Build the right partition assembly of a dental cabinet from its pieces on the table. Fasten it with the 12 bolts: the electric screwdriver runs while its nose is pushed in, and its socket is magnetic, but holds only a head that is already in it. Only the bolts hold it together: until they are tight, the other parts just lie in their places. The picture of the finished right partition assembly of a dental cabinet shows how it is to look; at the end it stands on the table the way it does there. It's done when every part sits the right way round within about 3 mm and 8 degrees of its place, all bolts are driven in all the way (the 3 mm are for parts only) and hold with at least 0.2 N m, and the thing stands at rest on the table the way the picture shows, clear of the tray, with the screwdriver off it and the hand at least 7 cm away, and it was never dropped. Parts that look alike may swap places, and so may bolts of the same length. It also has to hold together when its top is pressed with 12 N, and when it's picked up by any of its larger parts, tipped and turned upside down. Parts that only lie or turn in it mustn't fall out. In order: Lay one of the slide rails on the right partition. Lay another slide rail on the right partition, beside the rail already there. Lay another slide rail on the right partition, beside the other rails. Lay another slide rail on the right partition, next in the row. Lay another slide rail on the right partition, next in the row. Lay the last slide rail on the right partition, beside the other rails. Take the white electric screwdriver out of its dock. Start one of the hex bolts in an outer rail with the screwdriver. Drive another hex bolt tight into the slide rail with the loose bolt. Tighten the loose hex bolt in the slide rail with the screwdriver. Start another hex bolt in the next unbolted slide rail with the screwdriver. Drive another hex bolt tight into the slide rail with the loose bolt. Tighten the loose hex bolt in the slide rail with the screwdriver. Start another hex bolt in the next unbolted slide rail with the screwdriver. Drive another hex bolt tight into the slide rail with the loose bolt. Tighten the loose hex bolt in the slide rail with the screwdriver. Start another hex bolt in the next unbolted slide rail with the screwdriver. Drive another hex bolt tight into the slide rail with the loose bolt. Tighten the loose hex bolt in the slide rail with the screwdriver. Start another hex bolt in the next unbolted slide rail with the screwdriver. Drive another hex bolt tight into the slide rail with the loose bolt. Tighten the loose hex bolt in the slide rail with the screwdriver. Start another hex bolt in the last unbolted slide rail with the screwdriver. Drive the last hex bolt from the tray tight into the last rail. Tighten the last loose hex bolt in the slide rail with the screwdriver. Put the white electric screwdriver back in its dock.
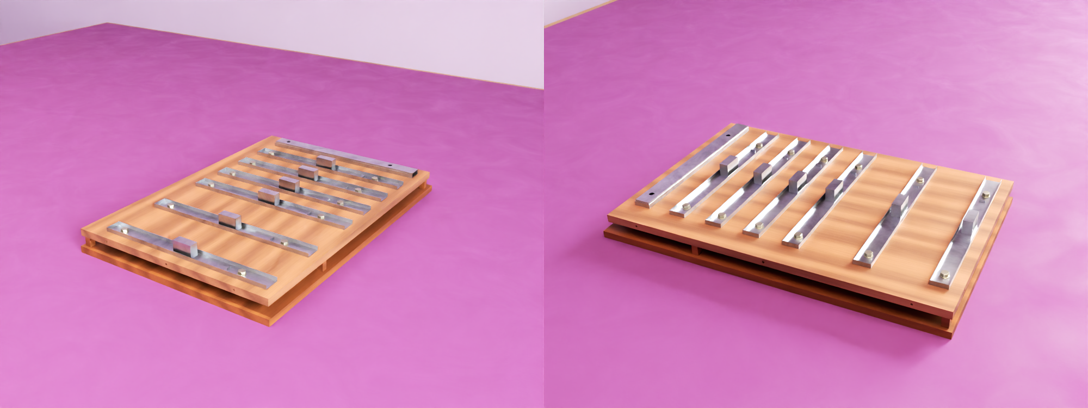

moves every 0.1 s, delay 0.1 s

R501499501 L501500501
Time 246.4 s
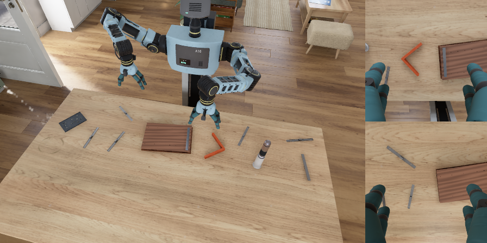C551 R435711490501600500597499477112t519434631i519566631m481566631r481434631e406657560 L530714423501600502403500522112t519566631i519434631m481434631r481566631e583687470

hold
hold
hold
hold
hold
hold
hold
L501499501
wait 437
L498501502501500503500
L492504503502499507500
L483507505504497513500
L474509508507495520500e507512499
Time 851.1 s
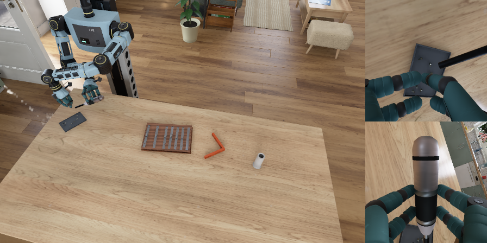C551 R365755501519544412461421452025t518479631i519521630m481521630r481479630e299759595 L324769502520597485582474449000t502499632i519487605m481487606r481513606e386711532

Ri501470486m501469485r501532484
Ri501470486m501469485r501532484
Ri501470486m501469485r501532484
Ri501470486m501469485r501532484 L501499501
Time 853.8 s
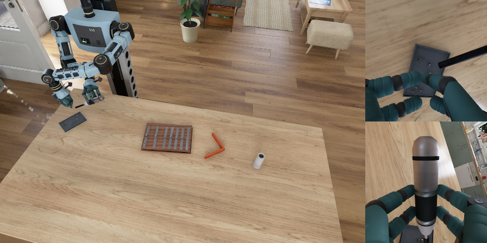C551 R365755501519544412461421452025t518479631i519521630m481521630r481479630e299759595 L325769502520597485582475449000t502499632i519487605m481487606r481513606e386711532

R498521503500498500500i501470486m501469485r501532484 L499525501
R497529504500497499500i501470486m501469485r501532484 L498537500
R497532504500497499500i501470486m501469485r501532484 L497541500
R497527504i501470486m501469485r501532484 L497535501
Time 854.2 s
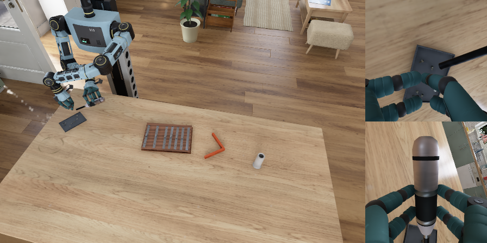C551 R365761502521544413461422452025t518479631i519521630m481521630r481479630e297760597 L324776502521597485582474449000t502499632i519487605m481487606r481513606e385714533

R498520503500498500500i501470486m501469485r501532484 L499526501
R499514502i501470486m501469485r501532484 L500517501
R500510502i501470486m501469485r501532484 L501512501
Ri501470486m501469485r501532484
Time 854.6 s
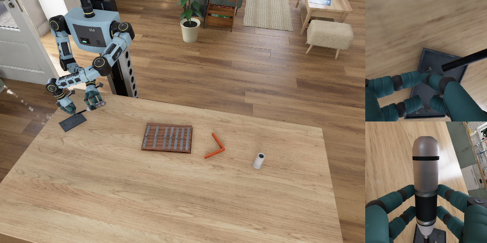C551 R364769502523544413462422451025t518479631i519521630m481521630r481479630e295761600 L323786502521597485582474449000t502499632i519487605m481487606r481513606e382718536

Ri501470486m501469485r501532484
Ri501470485m501469485r501532483
Ri501470485m501469485r501532483
Ri501470486m501469485r501532484
Ri501470486m501469485r501532484
Ri501470486m501469485r501532484
R501499501i501470486m501469485r501532484 L501500501
R503499500i501470486m501469485r501532484 L503499501
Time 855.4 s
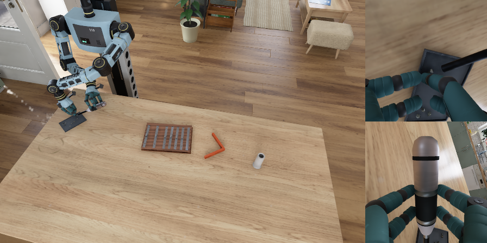C551 R364770503524544413462422450025t518479631i519521630m481521630r481479630e295761601 L323788502520597485582475449000t502499632i519487605m481487606r481513606e382719536

R504499500i501470486m501469485r501532484 L504499501
R505499501499500500500i501470485m501469485r501532483 L505499501
R506499501i501470485m501469485r501532483 L506499501
R506499502i501470486m501469485r501532484 L506499501
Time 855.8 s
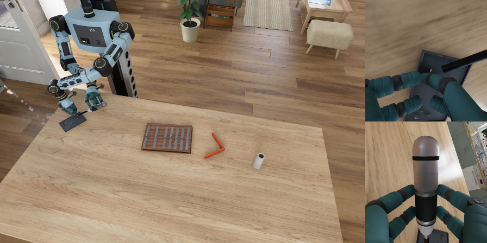C551 R365771502523543413462422451025t518479631i519521630m481521630r481479630e296761601 L325788502520597484582475449000t502499632i519487605m481487606r481513606e383719536

R506499501i501470486m501469485r501532484 L506499501
R505499501i501470486m501469485r501532484 L506500501
R505498501i501470486m501469485r501532484 L505499502
R503496502i501470485m501469485r501532483 L504497502
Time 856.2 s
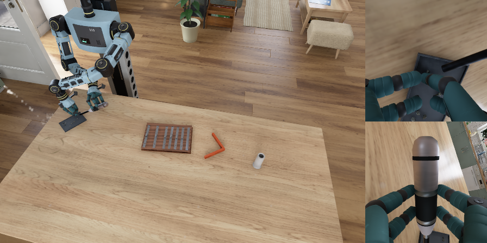C551 R367771502523543413462421451025t518479631i519521630m481521630r481479630e297761600 L326788502520597484582475449000t502499632i519487605m481487606r481513606e386719535

R502495502i501470485m501469485r501532483e499499496 L502495501
R499492502i501470486m501469485r501532484 L499493500500499500500
R496489501i501470486m501469485r501532484 L496490500
R493484501i501470486m501469485r501532484 L492485501
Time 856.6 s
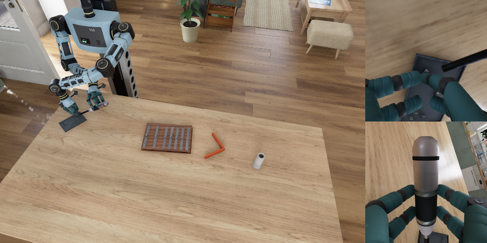C551 R368769503524543413462421451025t518479631i519521630m481521630r481479630e297761600 L327787502520597485582475449000t502499632i519487605m481487606r481513606e387719534

R492483501i501470485m501469485r501532483 L492483502
Ri501470485m501469485r501532483 L494487502
Ri501470486m501469485r501532484
Ri501470486m501469485r501532484
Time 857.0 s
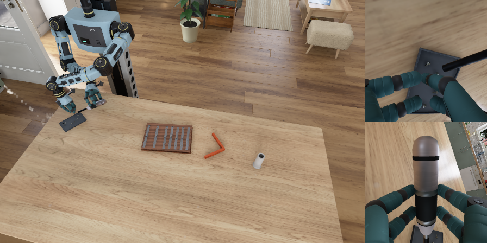C551 R365765503524543413462421451025t518479631i519521630m481521630r481479630e296761599 L324782502520597485583475450000t502499632i519487605m481487606r481513606e385717534

Ri501470486m501469485r501532484
Ri501470485m501469485r501532483
R500498501i501470485m501469485r501532483
Ri501470486m501469485r501532484
Ri501470486m501469485r501532484
Ri501470486m501469485r501532484
Ri501470485m501469485r501532483
Ri501470485m501469485r501532483
Ri501470486m501469485r501532484
Ri501470486m501469485r501532484
R500500503500499500500i501470486m501469485r501532484 L501502501
R499504508500495500500i501470485m501469485r501532483 L502508500
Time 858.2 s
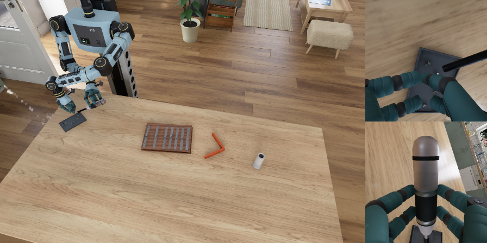C551 R365765502524543413462421451025t518479631i519521630m481521630r481479630e296760599 L324782502520597485583475450000t502499632i519487605m481487606r481513606e384717534

R497509514500490500500i501470485m501469485r501532483 L503514500
R495514520500485500500i501470486m501469485r501532484 L502516500
R494516521500484500500i501470486m501469485r501532484 L501514501
R495516517500488500500i501470486m501469485r501532484 L501510501
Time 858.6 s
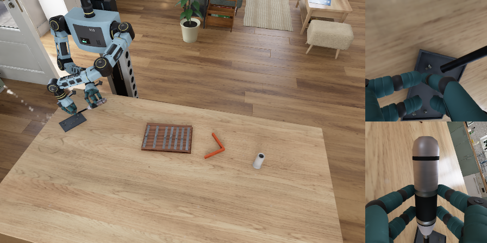C551 R365768507534543416468422447025t518479631i519521630m481521630r481479630e290761601 L325787502521597485583474450000t502499632i519487605m481487606r481513606e384719535

R496514511500492500500i501470485m501469485r501532483 L501507502
R498511506i501470485m501469485r501532483 L501505501
R500509503i501470486m501469485r501532484 L501504501
R500506502i501470486m501469485r501532484 L501505501t500501500
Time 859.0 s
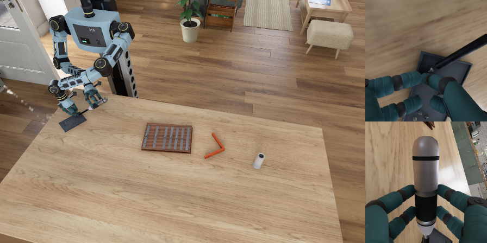C551 R364773511541543420473422444025t518479631i519521630m481521630r481479630e282760603 L325789502521597485583474450000t501499632i519487605m481487606r481513606e384720536

R500504501i501470486m501469485r501532484
Ri501470486m501469485r501532484 L500506500
R500502500i501470486m501469485r501532484
R500501500i501470486m501469485r501532484 L501505500500500500500
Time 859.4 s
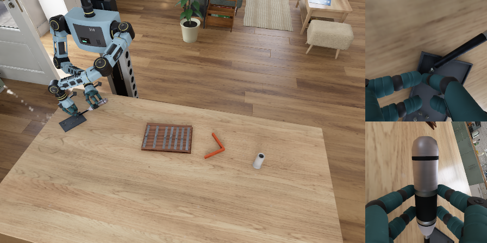C551 R364774511541543420474421444025t518479631i519521630m481521630r481479630e282760604 L325789502521597484582474450000t501500632i519487605m481487606r481513606e383720536

Ri501470486m501469485r501532484
Rt500521492i501470486m501469485r501531484
Ri501470486m501469485r501531484
Ri501470486m501469485r501531484
Ri501470486m501469485r501531484 L501505500500500500500
Ri501470486m501469485r501531484
Ri501470486m501469485r501531484
Ri501470486m501469485r501531484 Lt500499500
Ri501470486m501469485r501531484
R499499499i501470486m501469485r501531484
Ri501470486m501469485r501531484
